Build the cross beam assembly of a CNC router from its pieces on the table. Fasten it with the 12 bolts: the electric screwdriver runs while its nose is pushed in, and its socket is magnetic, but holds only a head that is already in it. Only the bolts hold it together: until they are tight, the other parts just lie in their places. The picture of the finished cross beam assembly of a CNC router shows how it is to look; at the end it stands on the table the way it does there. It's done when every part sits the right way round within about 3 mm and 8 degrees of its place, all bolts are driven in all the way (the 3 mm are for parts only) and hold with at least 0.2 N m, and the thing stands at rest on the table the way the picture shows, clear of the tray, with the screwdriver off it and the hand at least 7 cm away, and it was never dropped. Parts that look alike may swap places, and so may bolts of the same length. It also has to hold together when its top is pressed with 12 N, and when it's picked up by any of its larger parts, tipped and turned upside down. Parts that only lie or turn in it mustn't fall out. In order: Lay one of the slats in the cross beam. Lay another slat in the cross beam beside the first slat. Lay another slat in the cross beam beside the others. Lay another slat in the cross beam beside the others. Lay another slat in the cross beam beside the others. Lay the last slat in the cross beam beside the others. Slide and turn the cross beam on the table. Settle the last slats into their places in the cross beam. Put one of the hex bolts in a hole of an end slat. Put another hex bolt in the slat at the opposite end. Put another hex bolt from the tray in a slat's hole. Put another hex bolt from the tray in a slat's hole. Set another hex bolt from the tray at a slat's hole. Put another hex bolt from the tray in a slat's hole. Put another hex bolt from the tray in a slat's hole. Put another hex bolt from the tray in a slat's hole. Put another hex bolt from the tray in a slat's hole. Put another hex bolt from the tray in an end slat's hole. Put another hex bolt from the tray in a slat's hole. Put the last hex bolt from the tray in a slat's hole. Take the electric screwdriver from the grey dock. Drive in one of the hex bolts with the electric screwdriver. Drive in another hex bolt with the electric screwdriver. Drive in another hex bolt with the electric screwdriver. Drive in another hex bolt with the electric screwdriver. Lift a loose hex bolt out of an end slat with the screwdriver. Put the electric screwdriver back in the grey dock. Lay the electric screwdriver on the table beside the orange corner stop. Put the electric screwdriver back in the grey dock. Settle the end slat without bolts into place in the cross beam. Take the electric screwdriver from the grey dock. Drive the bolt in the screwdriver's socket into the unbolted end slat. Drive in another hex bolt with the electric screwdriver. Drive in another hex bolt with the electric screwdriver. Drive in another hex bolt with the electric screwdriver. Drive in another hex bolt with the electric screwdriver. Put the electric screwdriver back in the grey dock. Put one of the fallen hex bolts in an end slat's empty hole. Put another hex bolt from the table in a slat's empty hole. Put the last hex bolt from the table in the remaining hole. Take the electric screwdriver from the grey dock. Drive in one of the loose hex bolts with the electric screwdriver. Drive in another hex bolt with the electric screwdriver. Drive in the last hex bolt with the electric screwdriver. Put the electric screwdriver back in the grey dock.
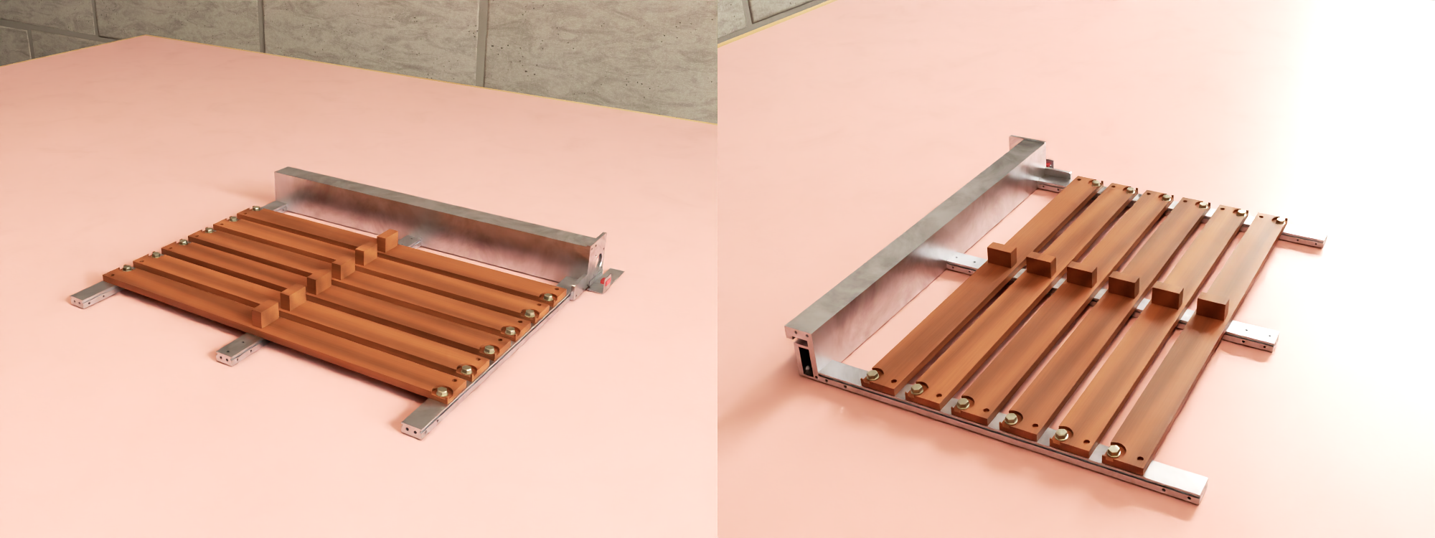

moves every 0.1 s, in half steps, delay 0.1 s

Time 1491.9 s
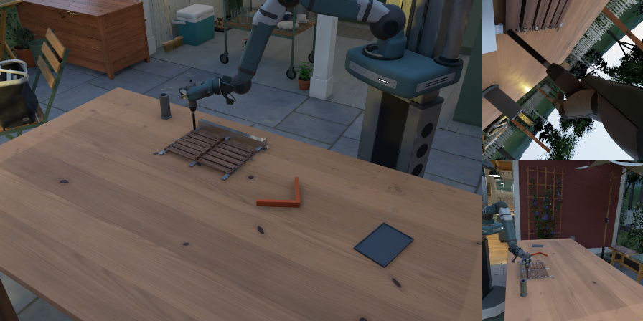C534 R443674640425508565435508424000t535564603i520538568m505536568e538584625

hold
hold
hold
hold
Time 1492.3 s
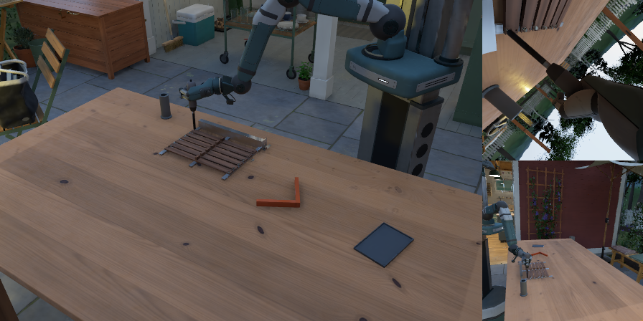C534 R443674640425508565435508424000t535564603i520538568m505536568e538584625

hold
hold
hold
hold
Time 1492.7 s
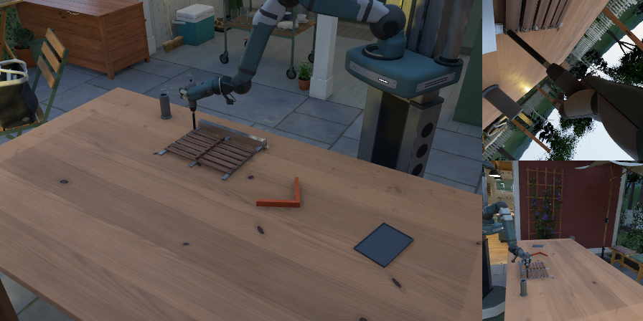C534 R443674640425508565435508424000t535564603i520538567m505536568e538584625

Rm501508490
hold
hold
hold
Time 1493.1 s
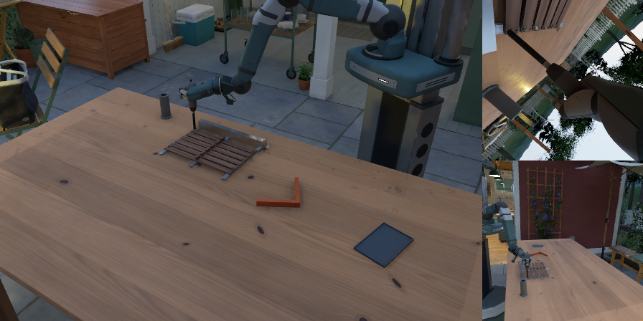C534 R443674640425508565435508424000t535564603i520538567m505536568e538584625

hold
R501508502
hold
hold
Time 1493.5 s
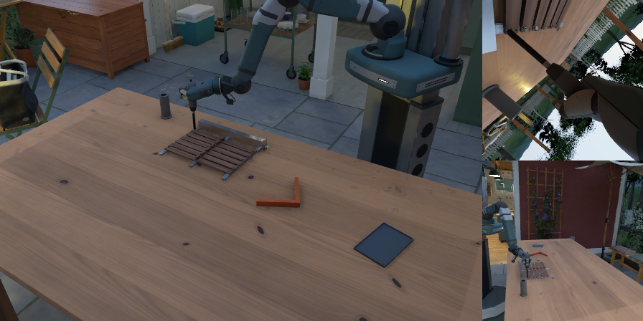C534 R443674640425508566435508424000t535564603i520538567m506536568e538584625

hold
hold
hold
R502508499
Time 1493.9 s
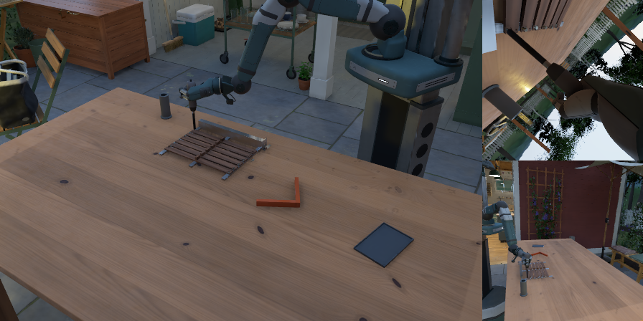C534 R443674640425508566435508424000t535564603i520538567m506536568e538584625

R502506499503500501500
R499502485512496501500
R495500466525492500500
R497502456531488499500
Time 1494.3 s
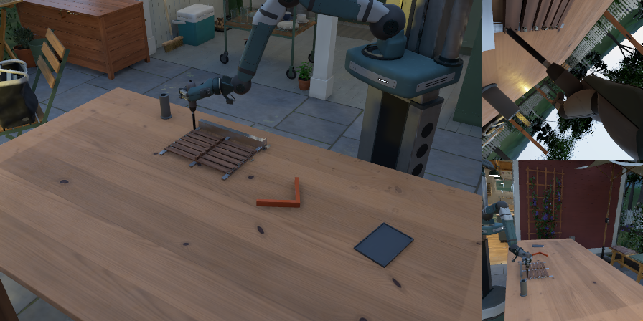C534 R442673638424505564437513424000t535564603i520538567m506536568e538584624

R501504452534488500500
R503504451534488500500
R503504451532488501500
R504506457530488502500
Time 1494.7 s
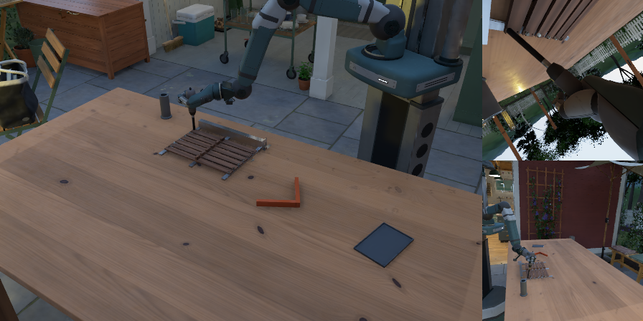C534 R442673626418489556444534424000t535564603i520538567m506536568e538585618

R504506461528490501500
R503502476516494500500
R501496490
R499488503497500499500
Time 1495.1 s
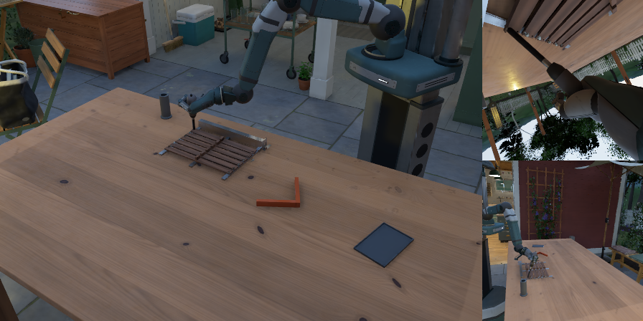C534 R442673621415482550447542426000t535564603i520538567m506536568e537586616

R498480513493502499500
R499482512493502499500m500508489
hold
hold
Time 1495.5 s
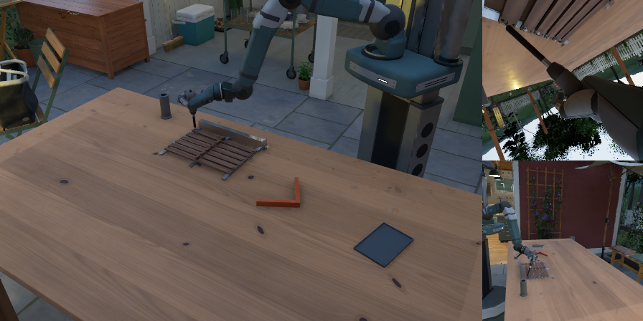C534 R442670623416484552446539426000t535564603i520538567m506536568e538583616

hold
hold
Rm499508489
hold
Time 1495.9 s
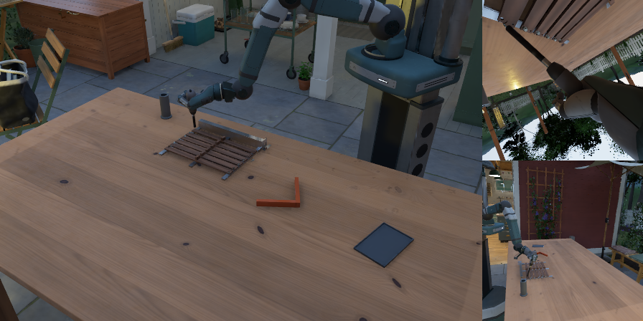C534 R442670623416484552446539426000t535564603i520538567m506536568e538583616

hold
R500498500
hold
hold
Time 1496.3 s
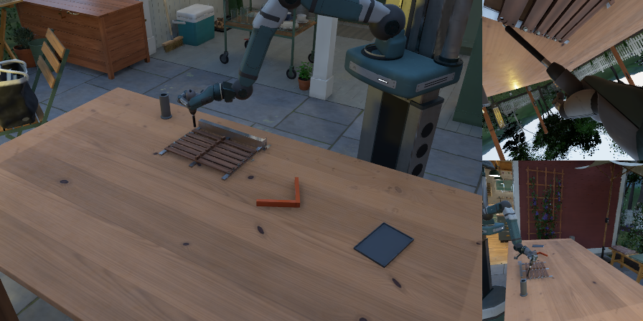C534 R442670623416484552446539426000t535564603i520538567m505536568e538583616

hold
Rm501508490
hold
hold
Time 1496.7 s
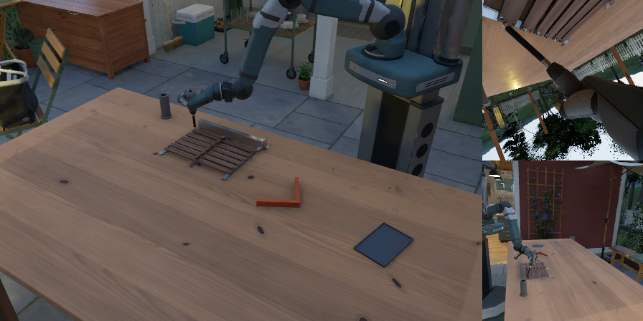C534 R442670623416484552446539426000t535564603i520538567m506536568e538583616

hold
Ri500507491
hold
hold
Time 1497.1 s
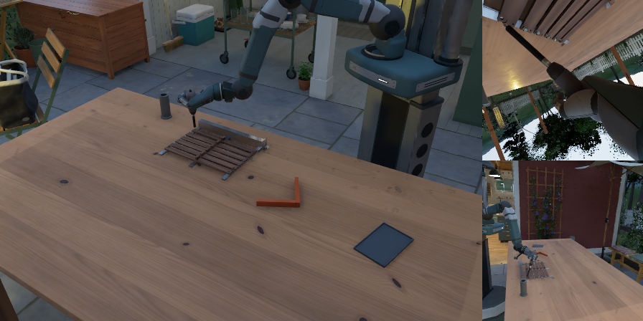C534 R442670623416484552446539426000t535564603i520538567m506536569e538583616

hold
hold
hold
hold
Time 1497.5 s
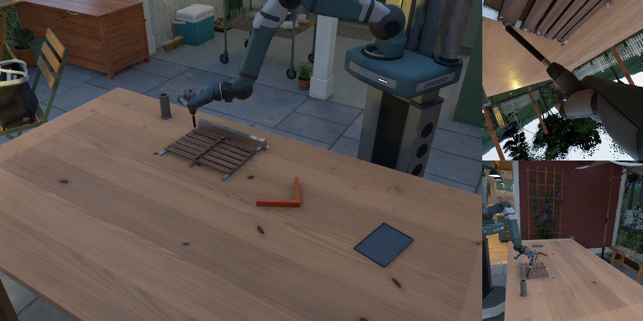C534 R442670623416484552446539426000t535564603i520538567m506536569e538583616

hold
Rm500508490
hold
hold
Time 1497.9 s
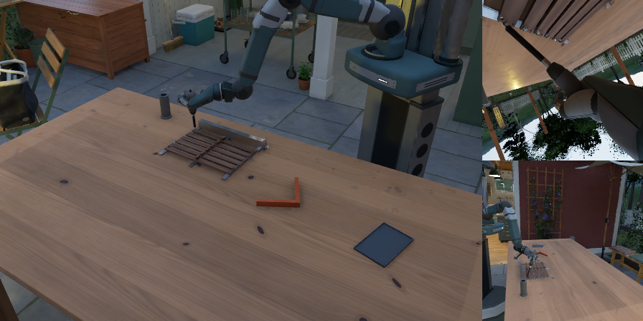C534 R442670623416484552446539426000t535564603i520538567m506536569e538583616

Ri500507490
hold
hold
hold
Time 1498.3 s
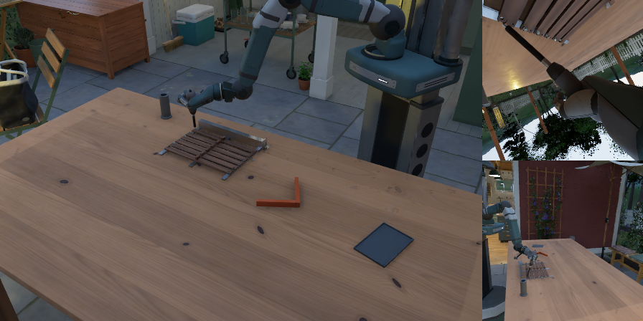C534 R442670623416484552446539426000t535564603i520538567m506536569e538583616

hold
hold
hold
hold
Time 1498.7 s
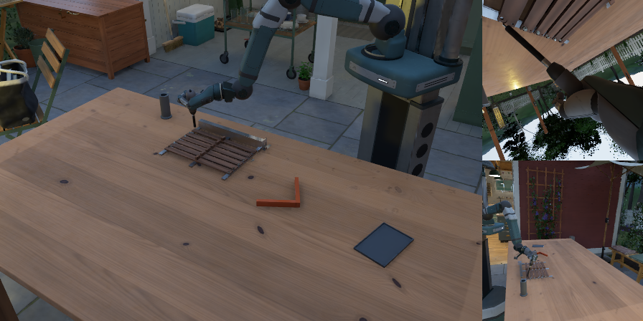C534 R442670623416484552446539426000t535564603i520538567m506536569e538583616

hold
Rm499508489
hold
hold
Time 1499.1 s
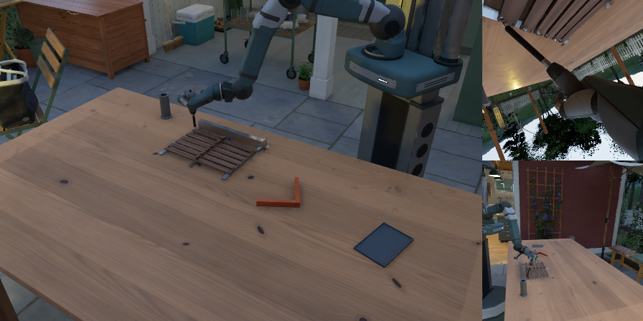C534 R442670623416484552446539426000t535564603i520538567m505536569e538583616

hold
Rm501508489
hold
hold
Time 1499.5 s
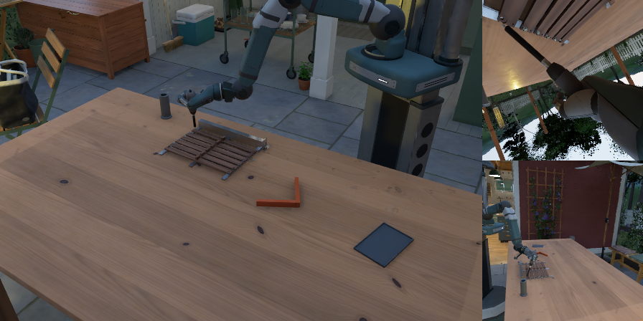C534 R442670623416484552446539426000t535564603i520538567m505536568e538583616

hold
hold
hold
hold
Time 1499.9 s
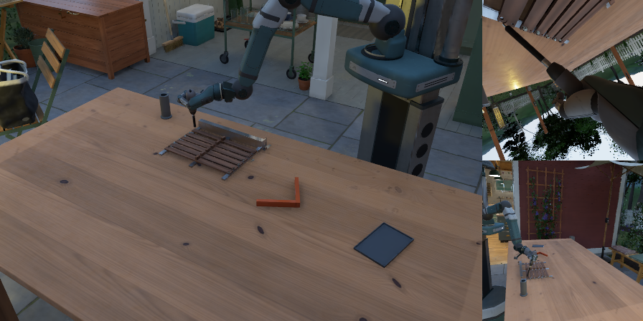C534 R442670623416484552446539426000t535564603i520538567m505536568e538583616

hold
hold
hold
hold
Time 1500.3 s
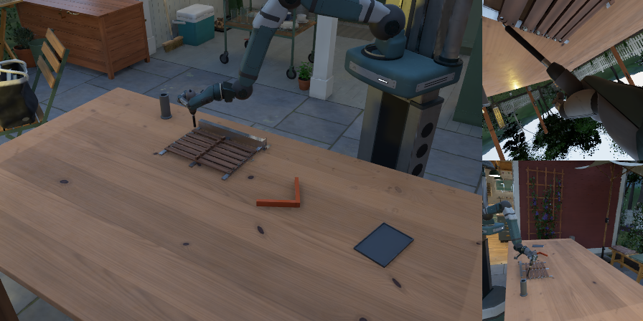C534 R442670623416484552446539426000t535564603i520538567m505536568e538583616

hold
R501494511493502499500
R501484531481508499500
R501478547472512499500
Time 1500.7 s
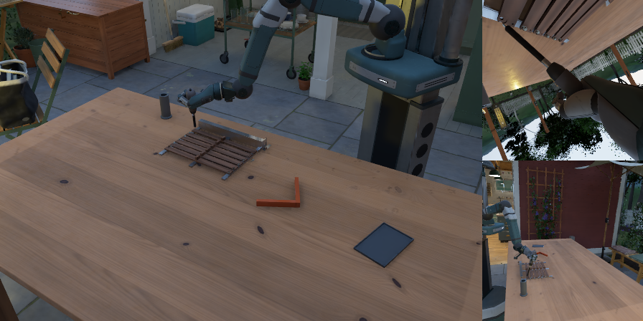C534 R442669624417486554445537425000t535564603i520538567m505536568e538582617

R504482557470512500500
R509492559469514501500
R513500561469514501500
R513506559473514501500m500508490
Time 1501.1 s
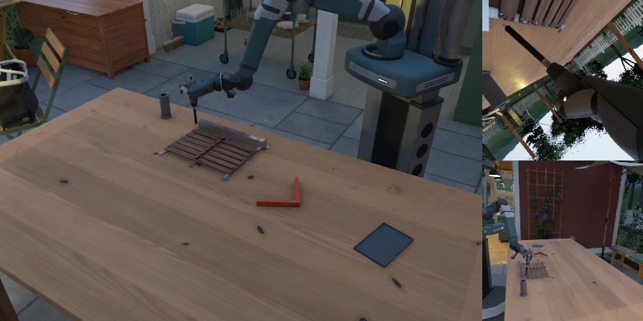C534 R444667637423499563438519424000t535564603i520538567m505536568e540579622

R513512545478510501500
R509514529487508500500
R505508513
hold
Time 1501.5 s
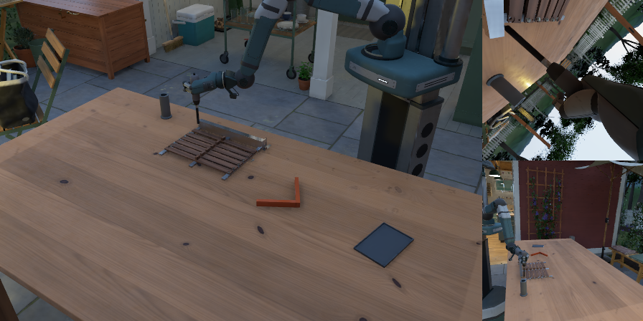C534 R446670645427507568433508427000t535564603i520538567m505536569e540579627

hold
hold
hold
R500498500
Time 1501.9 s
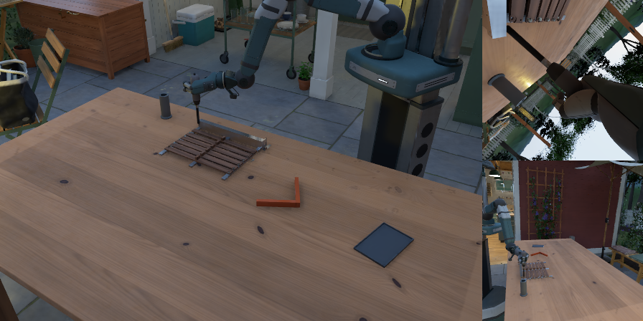C534 R446670646427507568433509427000t535564603i520538567m505536569e540579627

R500498500497500499500
Ri501507490
hold
hold
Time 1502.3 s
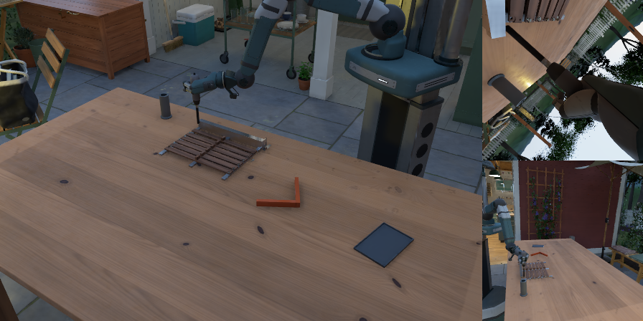C534 R446670646427507568432508427000t535564603i520538567m505536569e540579627

hold
hold
hold
hold
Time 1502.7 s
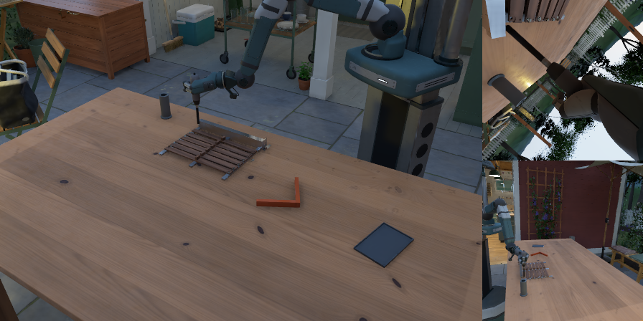C534 R446670646427507568432508427000t535564603i520538567m505536569e540579627

hold
Ri500507490
hold
hold
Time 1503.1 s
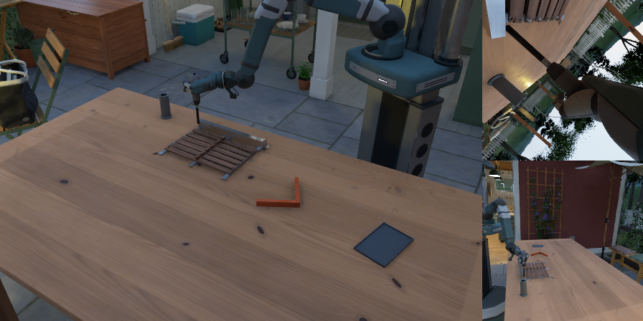C534 R446670646427507568432508427000t535564603i520538567m505536569e540579627

hold
Rm501508489
hold
hold
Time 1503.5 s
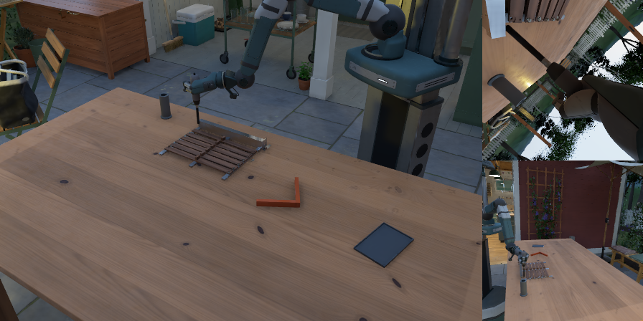C534 R446670646427507568432508427000t535564603i520538567m506536568e540579627

hold
hold
hold
hold
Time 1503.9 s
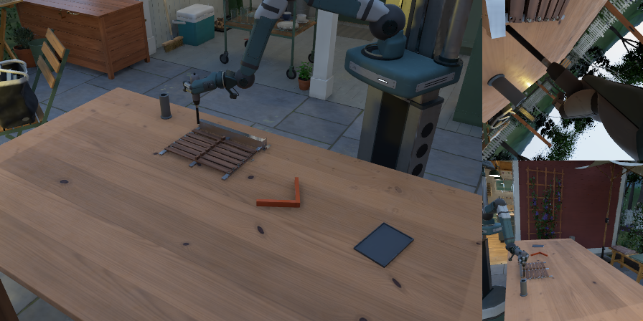C534 R446670646427507568432508427000t535564603i520538567m506536568e540579627

hold
Rm500508490
hold
hold
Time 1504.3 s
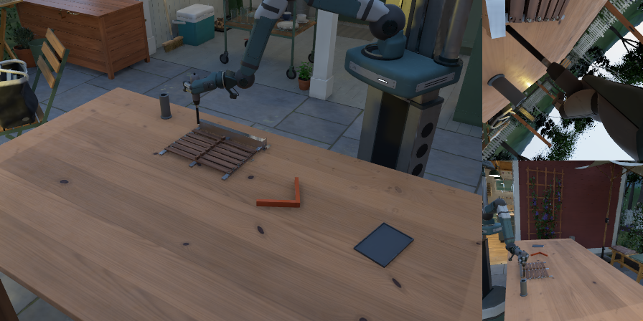C534 R446670646427507568432508427000t535564603i520538567m506536568e540579627

hold
hold
hold
hold
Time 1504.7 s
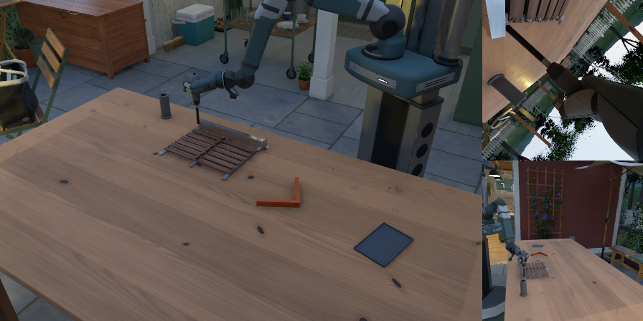C534 R446670646427507568432508427000t535564603i520538567m506536568e540579627

hold
Rm500508490
hold
hold
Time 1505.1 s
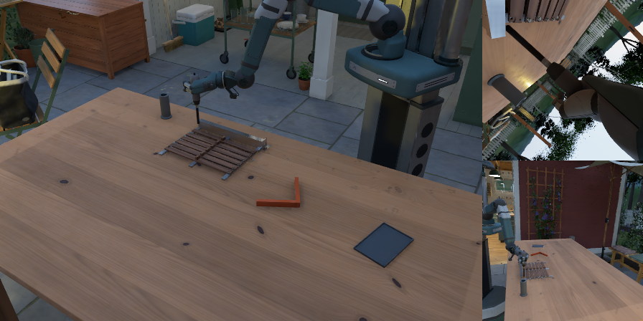C534 R446670646427507568432508427000t535564603i520538567m506536568e540579627

hold
hold
hold
hold
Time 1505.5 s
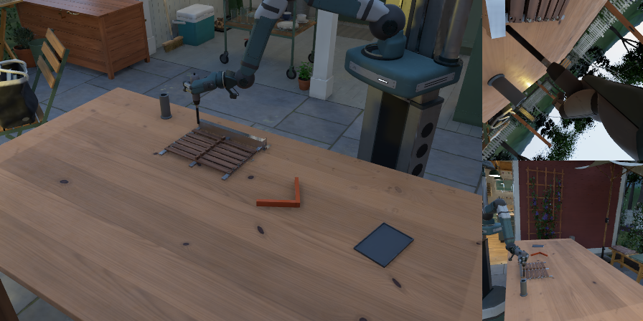C534 R446670646427507568432508427000t535564603i520538567m506536568e540579627

Ri500508491
hold
hold
hold
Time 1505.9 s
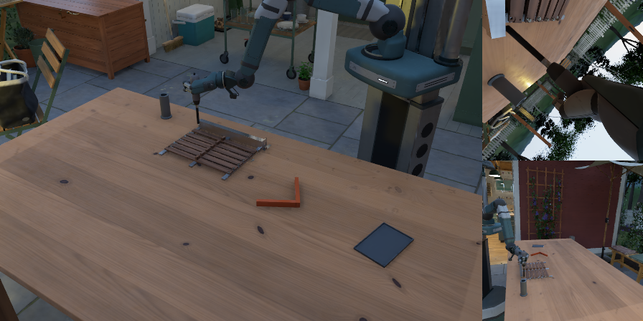C534 R446670646427507568432508427000t535564602i520538568m505536569e540579627

hold
hold
Ri500507490
hold
hold
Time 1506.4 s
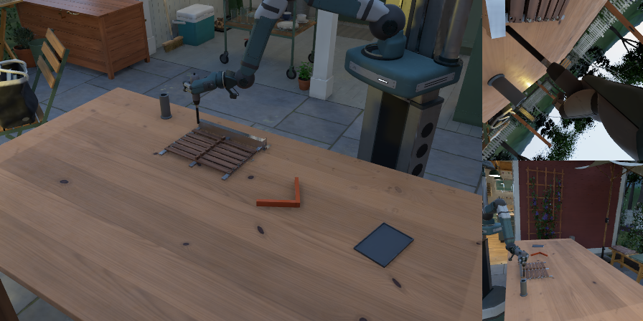C534 R446670646427507568432508427000t535564602i520538568m505536569e540579627

hold
hold
Rm500508489
hold
